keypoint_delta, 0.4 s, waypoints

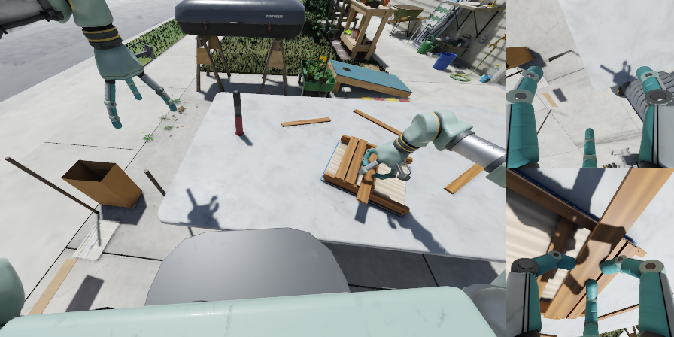R 439 511 402, -18 98 12, -82 -22 53, 35, tips 0 -30 133, 19 15 131, -19 15 131. L -311 261 435, 0 100 0, 100 0 6, 142, tips 0 82 147, 71 -41 147, -71 -41 147. Base. Head -3 51. Camera 1359, 0 77 63, 100 0 0

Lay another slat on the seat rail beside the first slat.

R499508501488498507512504491t500508497i498495498m502495498 L500500500 B500500500
